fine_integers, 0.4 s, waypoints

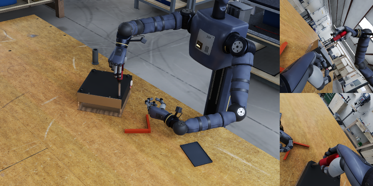R 659 -19 253, -6 -8 -100, 78 62 -9, 22, tips 16 29 124, 23 66 125, 7 66 125, -10 43 56, -22 42 51. L 518 95 132, -45 -88 17, -89 46 0, 3, tips 18 -34 106, 18 -60 108, 6 -43 74, -10 -40 66, -21 -39 60. Base. Camera 1475 1273 1152, -49 -67 -55, -83 56 6
65868,-1862,25304,-13488,-28147,1449,2180,1567,2932,12373,2339,6631,12532,658,6593,12502,-988,4286,5565,-2174,4159,5084,51787,9543,13223,7642,-12485,9043,277,1763,-3395,10633,1841,-6021,10821,646,-4324,7427,-1038,-4044,6554,-2140,-3896,5958,0,0,0

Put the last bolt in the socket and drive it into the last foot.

65899,-1884,25257,-13520,-28160,1418,647,1741,5131,11574,2210,5562,12218,558,5593,12102,-1006,4280,5558,-2101,4076,5168,51796,9547,13215,7643,-12484,9042,282,1765,-3392,10633,1800,-6013,10820,642,-4343,7374,-1041,-4035,6554,-2102,-3903,5883,0,2,-3
